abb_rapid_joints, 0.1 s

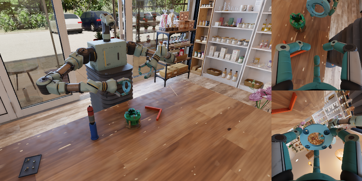R joints 61 61 -70 119 -53 42 72, 410 -80 989, 1 97 -25, -49 22 84, 83, tips 0 -52 146, 43 24 146, -42 23 146. L joints 65 50 -48 127 -103 88 -89, 391 88 1005, 1 -71 -71, -72 -50 49, 37, tips 0 27 132, 23 -13 133, -23 -13 133. Torso joints 314. Base. Camera 1253 -606 1460, -72 52 -46, 59 81 -1
T_ROB_R: MoveAbsJ [61.0,60.9,-70.1,119.5,-52.6,42.4,72.3], vmax, fine, tool0;
T_ROB_R: g_MoveTo 83.4;
T_ROB_R: Set_thumb [0.0,-51.8,146.4];
T_ROB_R: Set_index [42.5,23.8,146.2];
T_ROB_R: Set_middle [-42.5,23.4,146.2];
T_ROB_L: MoveAbsJ [64.6,49.5,-48.1,127.1,-103.1,88.2,-88.9], vmax, fine, tool0;
T_ROB_L: g_MoveTo 37.2;
T_ROB_L: Set_thumb [0.0,26.5,132.3];
T_ROB_L: Set_index [23.4,-13.1,132.7];
T_ROB_L: Set_middle [-22.9,-13.1,132.8];
Set_torso [314.1];
Set_base [0.0,0.0,0.0];

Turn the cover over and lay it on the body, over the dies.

T_ROB_R: MoveAbsJ [65.8,60.1,-72.3,118.6,-61.3,45.6,67.8], vmax, fine, tool0;
T_ROB_R: g_MoveTo 68.3;
T_ROB_R: Set_thumb [0.0,-35.8,144.4];
T_ROB_R: Set_index [14.7,12.4,139.3];
T_ROB_R: Set_middle [-15.6,12.2,140.2];
T_ROB_L: MoveAbsJ [73.8,49.6,-55.9,126.5,-108.9,99.6,-86.5], vmax, fine, tool0;
T_ROB_L: g_MoveTo 39.2;
T_ROB_L: Set_thumb [0.0,27.4,132.3];
T_ROB_L: Set_index [24.1,-14.0,132.7];
T_ROB_L: Set_middle [-23.7,-14.0,132.8];
Set_base [0.0,-0.1,0.0];
